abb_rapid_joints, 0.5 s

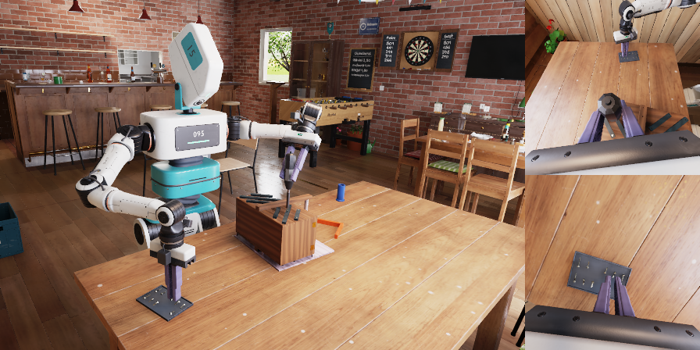R joints 63 44 -64 75 -110 91 -85, 541 -328 799, 0 -1 -100, 93 37 0, 9. L joints 88 42 -63 87 -76 85 152, 540 121 1084, 15 -55 -82, -97 -26 0, 34. Torso joints 340. Base. Camera 1385 -744 1457, -72 63 -30, 65 76 4
T_ROB_R: MoveAbsJ [62.6,43.9,-64.3,74.6,-110.4,90.5,-85.4], vmax, fine, tool0;
T_ROB_R: g_MoveTo 9.2;
T_ROB_L: MoveAbsJ [88.3,42.1,-62.9,86.8,-75.7,85.0,152.0], vmax, fine, tool0;
T_ROB_L: g_MoveTo 34.2;
Set_torso [340.3];
Set_base [0.0,0.0,0.0];

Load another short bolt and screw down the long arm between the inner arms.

T_ROB_R: MoveAbsJ [60.3,42.9,-64.2,72.6,-111.6,87.7,-77.7], vmax, fine, tool0;
T_ROB_R: g_MoveTo 9.6;
T_ROB_L: MoveAbsJ [87.5,42.6,-63.0,87.5,-76.0,84.3,151.9], vmax, fine, tool0;
T_ROB_L: g_MoveTo 24.3;
